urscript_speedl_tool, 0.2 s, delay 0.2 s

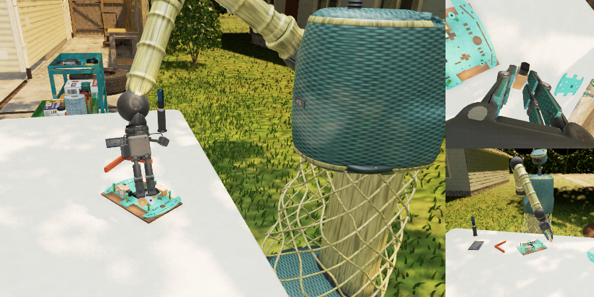R -198 477 803, 17 91 -39, 22 -42 -88, 25. Base. Camera 599, 1 40 92, 100 -3 0

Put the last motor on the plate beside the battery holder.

speedl(in_tool([-0.001, -0.034, -0.017, -0.01, 0.16, -0.69]), a=5)
rq_move(222)
set_base([0.000, 0.000, 0.00])
